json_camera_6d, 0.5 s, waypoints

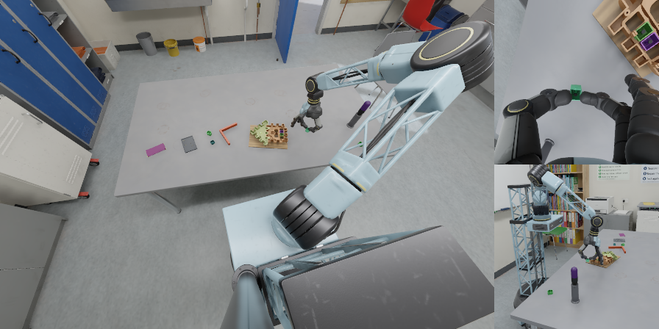R 370 -218 1016, 12 63 77, -62 -56 55, 12, tips 0 -20 158, 30 94 176, 0 15 160, -30 94 176. Base. Camera 878, 0 -48 -88
{"arm": {"position": [0.370, -0.218, 1.016], "rotation": [-0.776, 0.539, -0.326, -0.619, -0.557, 0.553], "gripper": 0.012, "thumb": [0.000, -0.020, 0.158], "index": [0.030, 0.094, 0.176], "middle": [0.000, 0.015, 0.160], "ring": [-0.030, 0.094, 0.176]}, "base": [0.000, 0.000, 0.000]}

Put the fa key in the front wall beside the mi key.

{"arm": {"position": [0.323, -0.224, 1.012], "rotation": [-0.209, 0.750, -0.628, -0.968, -0.067, 0.242], "gripper": 0.000, "thumb": [0.000, -0.017, 0.156], "index": [0.030, 0.094, 0.177], "middle": [0.000, 0.010, 0.157], "ring": [-0.030, 0.094, 0.177]}, "base": [0.000, 0.000, 0.000]}
